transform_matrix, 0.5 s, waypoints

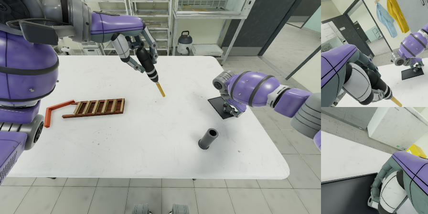R 534 -383 758, -1 -3 -100, -48 -88 4, 0, tips 18 38 105, 19 51 107, 7 44 71, -10 41 63. L 461 36 1091, 19 -39 -90, -54 73 -43, 22, tips 15 -25 124, 24 -62 125, 6 -61 126, -10 -43 56. Base. Head 0 50. Camera 183 0 1235, 64 0 -77, 0 -100 0
right matrix: 0.877 -0.480 -0.014 0.534 -0.480 -0.877 -0.035 -0.383 0.005 0.037 -0.999 0.758; gripper: 0.000; thumb: 0.018 0.038 0.105; index: 0.019 0.051 0.107; middle: 0.007 0.044 0.071; ring: -0.010 0.041 0.063
left matrix: -0.822 -0.538 0.187 0.461 -0.564 0.728 -0.389 0.036 0.073 -0.425 -0.902 1.091; gripper: 0.022; thumb: 0.015 -0.025 0.124; index: 0.024 -0.062 0.125; middle: 0.006 -0.061 0.126; ring: -0.010 -0.043 0.056
base: 0.000 0.000 0.000
head: 0.000 0.873

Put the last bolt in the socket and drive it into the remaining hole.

right matrix: 0.878 -0.478 -0.015 0.533 -0.478 -0.878 -0.033 -0.383 0.003 0.036 -0.999 0.766; thumb: 0.018 0.042 0.103; index: 0.020 0.047 0.105; middle: 0.007 0.044 0.065; ring: -0.010 0.041 0.058
left matrix: -0.822 -0.538 0.187 0.461 -0.564 0.728 -0.390 0.036 0.073 -0.426 -0.902 1.092; gripper: 0.007; thumb: 0.017 -0.047 0.118; index: 0.022 -0.053 0.122; middle: 0.006 -0.051 0.121
